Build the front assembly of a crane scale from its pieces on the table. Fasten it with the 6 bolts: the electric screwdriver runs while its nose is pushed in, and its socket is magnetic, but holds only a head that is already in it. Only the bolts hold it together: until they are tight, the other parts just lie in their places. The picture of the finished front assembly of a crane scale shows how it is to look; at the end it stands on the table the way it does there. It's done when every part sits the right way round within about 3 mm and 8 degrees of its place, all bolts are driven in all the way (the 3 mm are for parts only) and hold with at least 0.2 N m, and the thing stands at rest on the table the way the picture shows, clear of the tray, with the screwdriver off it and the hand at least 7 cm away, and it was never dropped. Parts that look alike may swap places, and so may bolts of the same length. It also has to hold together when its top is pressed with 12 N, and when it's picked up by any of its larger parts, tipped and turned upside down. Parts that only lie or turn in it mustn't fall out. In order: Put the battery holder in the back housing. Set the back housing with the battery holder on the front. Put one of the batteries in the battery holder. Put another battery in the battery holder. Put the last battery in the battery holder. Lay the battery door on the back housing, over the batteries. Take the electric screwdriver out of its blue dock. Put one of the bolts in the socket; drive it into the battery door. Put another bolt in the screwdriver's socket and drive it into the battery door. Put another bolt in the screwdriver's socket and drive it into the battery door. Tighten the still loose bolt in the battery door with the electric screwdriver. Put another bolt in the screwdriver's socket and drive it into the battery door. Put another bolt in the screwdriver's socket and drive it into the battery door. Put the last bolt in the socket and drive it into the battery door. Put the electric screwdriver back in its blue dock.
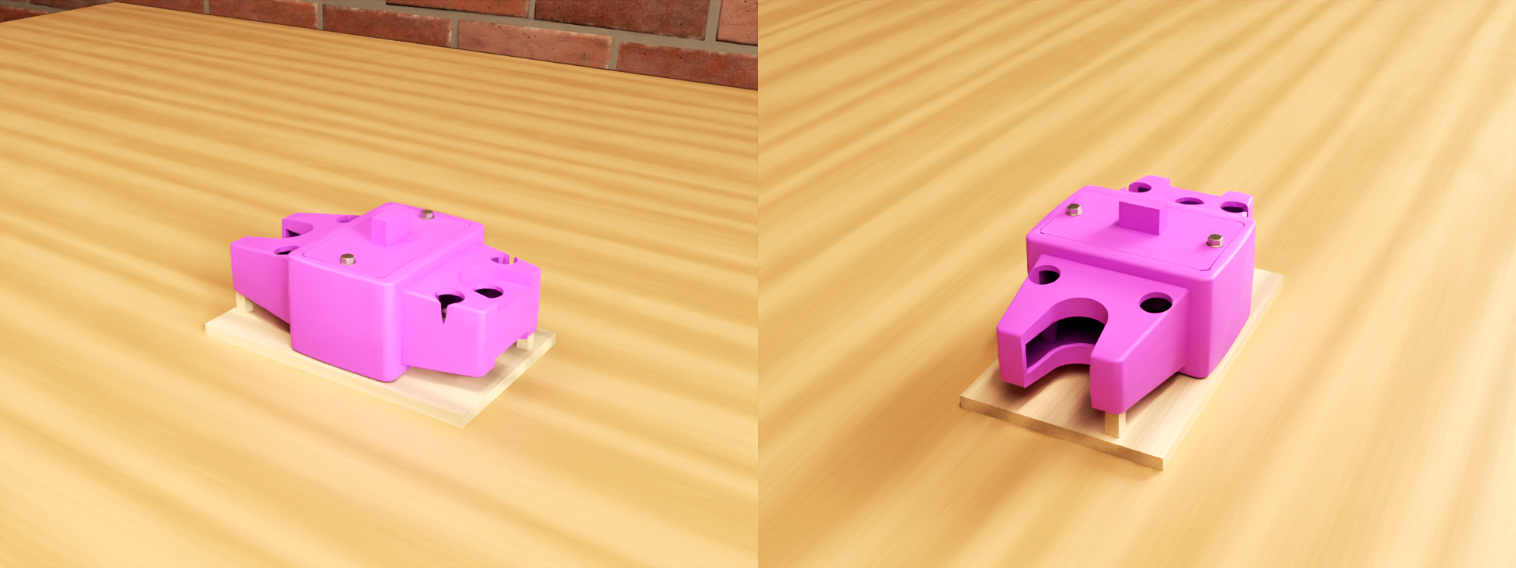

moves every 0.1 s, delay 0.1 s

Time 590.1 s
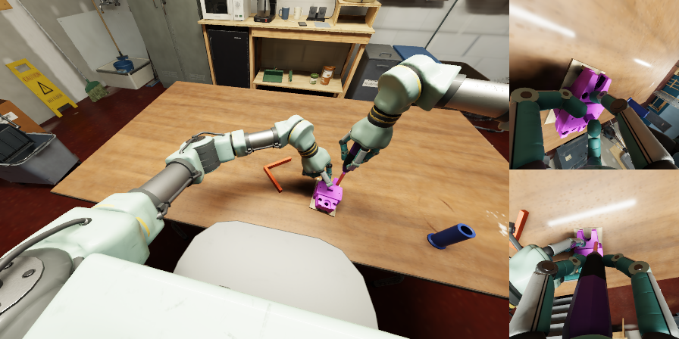C551 R572598338499600502556502417027t500478647i518511647m482511647e618534283 L563626341560579488566460564009t500500646i517491608m484491608e460585330

hold
hold
hold
hold
hold
Lt500499499
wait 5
Lt500499500
hold
hold
hold
hold
Rt500503499i498498499
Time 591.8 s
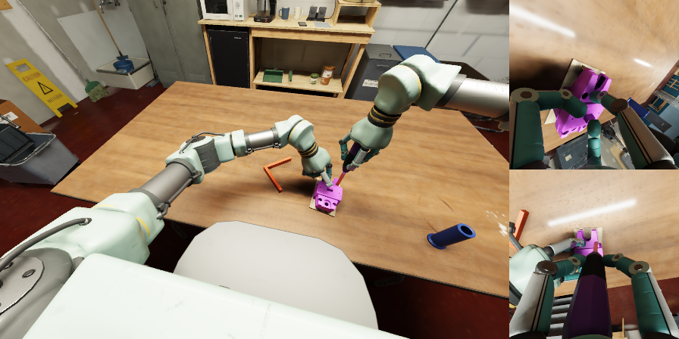C551 R572598338499600502556502417027t500478647i518511647m482511647e618534283 L563626341560579488566460564009t500500647i517491608m484491608e460585330

Rt500506498i494496497m506496497
Rt500507497i492495496m508495496
R499499499
R499497499
R500494499m507496497
R500492500i493496497
R499491500
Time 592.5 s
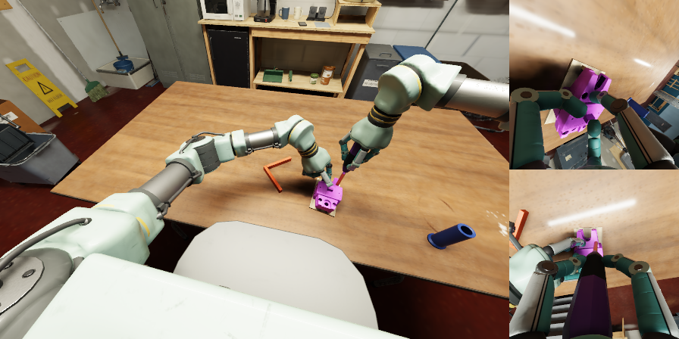C551 R572598337499600501556502417025t500479646i518511646m483510646e618534283 L563626341560579487566460564009t500500647i517491608m484491608e460585330

R498490500m507495497
R498492500i493495497
R499494500
hold
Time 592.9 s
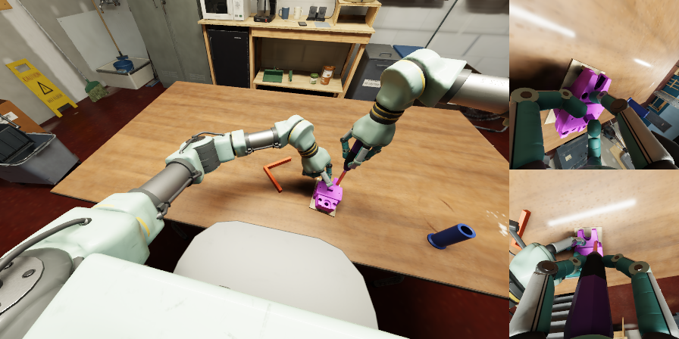C551 R572596338499600502556502417025t500479646i518511646m483511646e618533283 L563626340560579488566460564009t500500647i517491608m484491608e460585330

hold
hold
hold
hold
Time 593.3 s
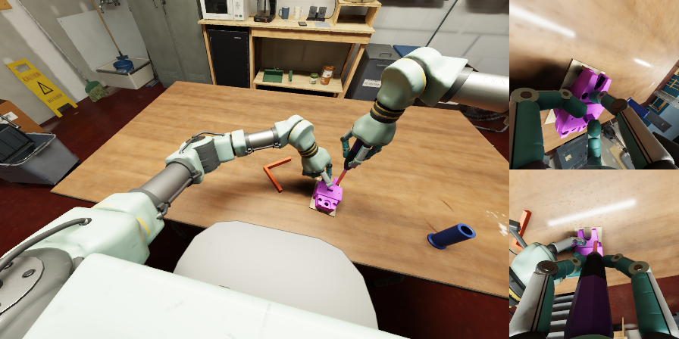C551 R572595338499600502556502417025t500479646i518511646m483511646e618532283 L563626340560579487566460564009t500500647i517491608m484491608e460585330

hold
hold
hold
Rm505496497
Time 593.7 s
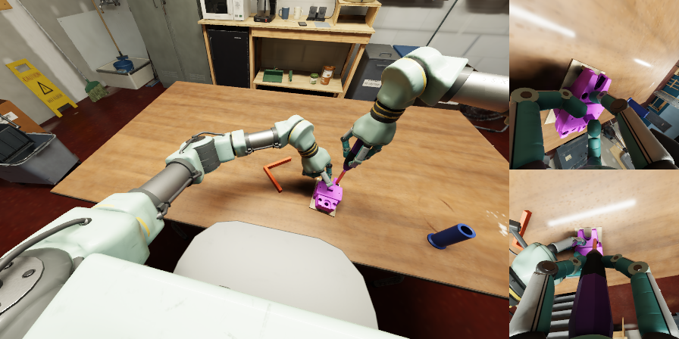C551 R572595338499600502556502417023t500480646i517510646m484510646e618532283 L563626341560579487566460564009t500500647i517491608m484491608e460585330

hold
hold
hold
Lt500500501
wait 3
Ri495496498 Lt500500499
Rm505496498
hold
